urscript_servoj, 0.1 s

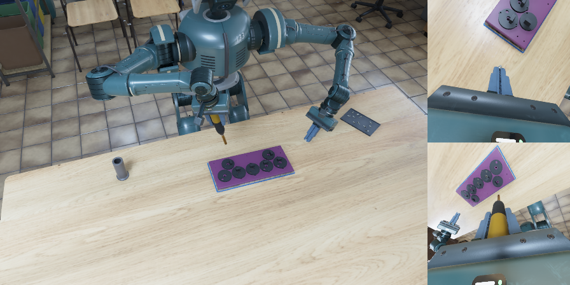R joints 108 45 -89 111 -62 86 -87, 382 -110 264, -10 27 -96, -43 -88 -20, 30. L joints 44 79 -60 115 98 -54 137, 398 275 61, 18 -49 -85, -94 -35 0, 2. Torso joints 329. Base. Camera 1074 -352 1031, -61 20 -77, 31 95 1
servoj([1.8879, 0.7800, -1.5595, 1.9415, -1.0789, 1.4942, -1.5196]) # right
rq_move(186) # right
servoj([0.7714, 1.3863, -1.0517, 2.0139, 1.7044, -0.9510, 2.3894]) # left
rq_move(251) # left
set_torso([0.329])
set_base([0.000, 0.000, 0.0000])

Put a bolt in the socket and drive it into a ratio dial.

servoj([1.8840, 0.6554, -1.5676, 1.8657, -1.0713, 1.4352, -1.4841]) # right
rq_move(255) # right
servoj([0.7748, 1.3896, -1.0487, 2.0174, 1.7077, -0.9552, 2.3902]) # left
rq_move(255) # left
set_torso([0.327])
